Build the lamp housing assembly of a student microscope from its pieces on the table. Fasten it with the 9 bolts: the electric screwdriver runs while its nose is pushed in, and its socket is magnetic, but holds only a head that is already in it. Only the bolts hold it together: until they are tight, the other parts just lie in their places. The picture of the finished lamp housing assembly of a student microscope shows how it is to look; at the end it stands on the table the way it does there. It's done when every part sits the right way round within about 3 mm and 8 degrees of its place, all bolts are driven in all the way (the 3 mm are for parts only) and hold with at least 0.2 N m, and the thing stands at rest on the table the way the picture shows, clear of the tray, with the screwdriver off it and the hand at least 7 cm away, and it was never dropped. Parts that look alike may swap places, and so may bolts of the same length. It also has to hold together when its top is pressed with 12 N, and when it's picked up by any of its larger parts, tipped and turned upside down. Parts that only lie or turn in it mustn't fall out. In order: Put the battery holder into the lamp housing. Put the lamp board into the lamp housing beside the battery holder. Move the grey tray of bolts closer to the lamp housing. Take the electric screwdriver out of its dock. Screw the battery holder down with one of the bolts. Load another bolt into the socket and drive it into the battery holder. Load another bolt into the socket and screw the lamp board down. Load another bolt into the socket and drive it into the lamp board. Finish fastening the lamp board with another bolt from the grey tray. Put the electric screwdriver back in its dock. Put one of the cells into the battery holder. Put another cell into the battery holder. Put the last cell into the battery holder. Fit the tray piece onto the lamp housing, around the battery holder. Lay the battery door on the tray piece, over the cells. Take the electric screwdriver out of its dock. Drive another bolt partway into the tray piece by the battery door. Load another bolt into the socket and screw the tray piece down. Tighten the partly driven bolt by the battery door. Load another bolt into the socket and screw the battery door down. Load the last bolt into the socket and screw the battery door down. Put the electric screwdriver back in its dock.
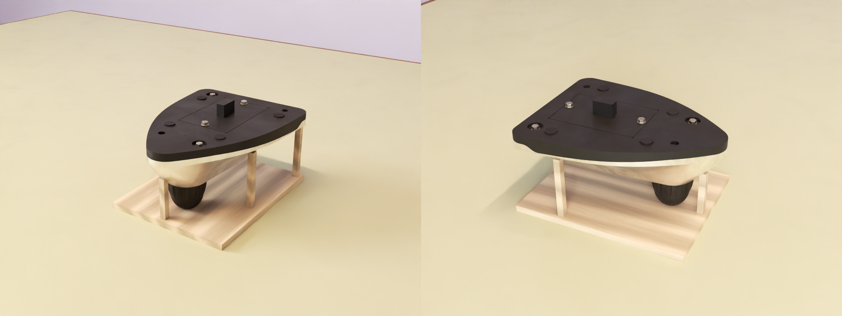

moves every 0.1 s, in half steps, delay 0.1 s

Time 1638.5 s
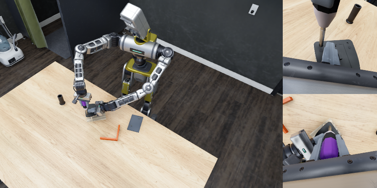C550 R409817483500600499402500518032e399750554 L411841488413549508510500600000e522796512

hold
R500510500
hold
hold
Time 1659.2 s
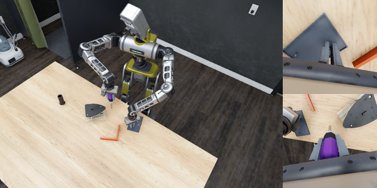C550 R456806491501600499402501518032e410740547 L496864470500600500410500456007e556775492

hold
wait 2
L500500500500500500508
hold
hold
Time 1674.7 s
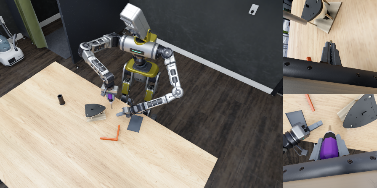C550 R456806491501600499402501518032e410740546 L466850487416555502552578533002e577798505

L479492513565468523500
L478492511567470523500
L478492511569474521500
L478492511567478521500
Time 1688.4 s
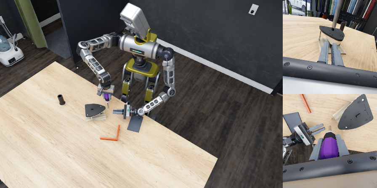C550 R448804492501600499402501518032e406740549 L457844492400502501501500600009e569823531

R402476504e464496542 L438454497499504478500e487452416
R400490506 L420456497499504474500
R398504506 L412464498499504472505
R404518506 L406476498499504468497
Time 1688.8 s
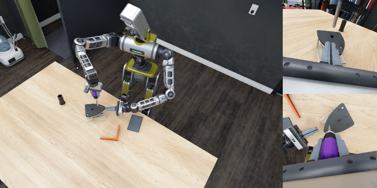C550 R426800493501600499402501518032e398739558 L442835491402519504505500600002e565813515

R418530505e479516523 L404492496499506466497
R440536503 L410506492497506468500
R462534502 L422518493497504472500e388434495
R480526501 L440524497499502478500
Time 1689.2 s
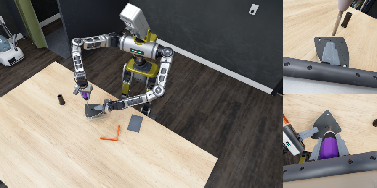C550 R410807493501600499402501518032e393743563 L422834490409541508509501600000e542791500

R492518500 L460526498499502486500
R500512500 L478524499500500492500
R502508500 L492520500
L498514502
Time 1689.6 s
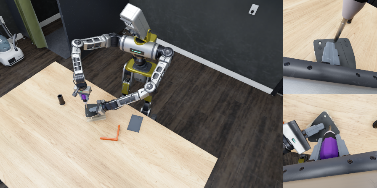C550 R408812493501600499402501518032e392746564 L414840489414550509510500600000e527788504

L500508500
L500504500
R500498500
hold
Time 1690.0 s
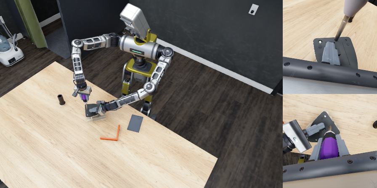C550 R408812493501600499402501518032e392746563 L414841489414550508510500600000e526789506

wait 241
R500496500 L502498502
R500494500 L504494502
R502488500 L508484500
R502484502 L512476498
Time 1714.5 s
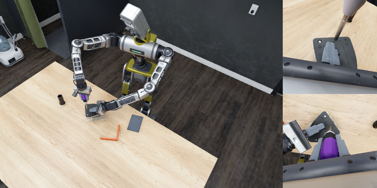C550 R408812493501600499402501518032e392746563 L414841490414550508510500600000e527789505

R500482510 L520474495498502498500
R501482522 L530476495496504496500
R502482544e482486539 L547480486494504494500
R503484568 L567488479490506488500
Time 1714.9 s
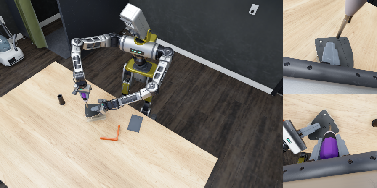C550 R408809495501600499402501518032e391745566 L418836489414551508510501599000e532783500

R504488586 L585498474485510485500e557448470
R504490598 L595502470483512483500
R504490604 L599506468483512481500
R504490606 L601508468483514481500
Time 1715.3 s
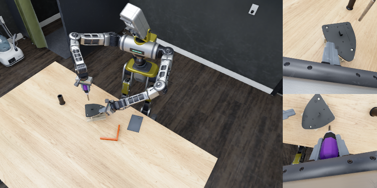C550 R409806514500600498402501518032e384743582 L436834483421561508518510598000e545772493

R506490598 L601508468483514481500
R506492586 L603506468483514479500
R503496562 L601506468485516479500e558468498
R502498540 L601504466485516481500
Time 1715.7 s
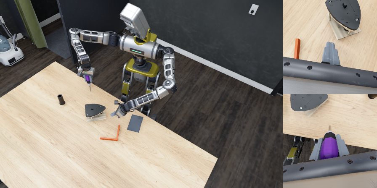C550 R410804535500600498402501518032e380747601 L459836476432573506529519594000e559765491

R501498520 L601504464485516481500
R500498506502500500500 L601504466487518479508
R500498502 L601504466489518478500e546480508
L601502466487518481500
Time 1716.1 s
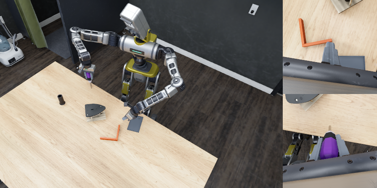C550 R410804540500600499402501518032e380749606 L482837469444583506544524587003e572760492

L601504468487518481500
L603506468489518478500
L603504466491518478500e537486512
L603504466491518480500
